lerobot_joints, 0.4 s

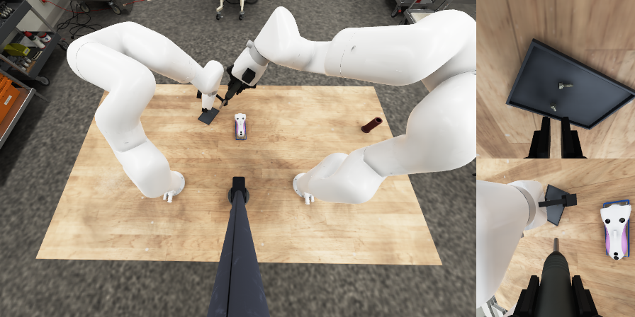R joints 49 -11 -11 127 29 48 29, 405 16 286, 1 51 -86, -14 -85 -50, 32. L joints 43 19 -19 126 -17 45 -53, 486 195 50, 1 34 -94, -100 1 0, 10. Camera -104 1 782, 36 0 -93, 1 -100 0
{"right_j1.pos": 48.6, "right_j2.pos": -11.4, "right_j3.pos": -11.2, "right_j4.pos": 127.4, "right_j5.pos": 29.2, "right_j6.pos": 47.8, "right_j7.pos": 28.5, "right_grip.pos": 36, "left_j1.pos": 42.8, "left_j2.pos": 19.0, "left_j3.pos": -18.5, "left_j4.pos": 126.2, "left_j5.pos": -17.3, "left_j6.pos": 45.1, "left_j7.pos": -52.9, "left_grip.pos": 12}

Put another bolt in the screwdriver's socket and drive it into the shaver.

{"right_j1.pos": 48.6, "right_j2.pos": -11.5, "right_j3.pos": -11.3, "right_j4.pos": 127.3, "right_j5.pos": 29.3, "right_j6.pos": 47.8, "right_j7.pos": 28.5, "right_grip.pos": 22, "left_j1.pos": 44.7, "left_j2.pos": 21.4, "left_j3.pos": -21.0, "left_j4.pos": 126.6, "left_j5.pos": -16.3, "left_j6.pos": 42.9, "left_j7.pos": -53.0, "left_grip.pos": 12}
